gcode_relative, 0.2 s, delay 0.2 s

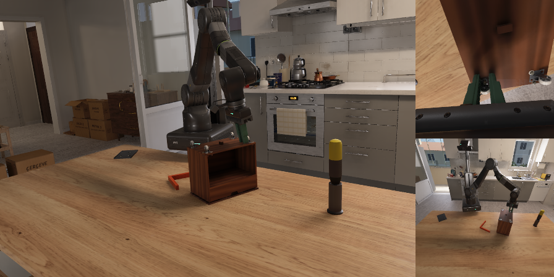R 450 412 197, -14 11 -98, -61 -79 0, 14. Base. Camera 1615 877 503, -86 -45 -23, -45 89 -7

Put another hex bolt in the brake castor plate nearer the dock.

G91 G1 X2.8 Y-2.1 Z6.3
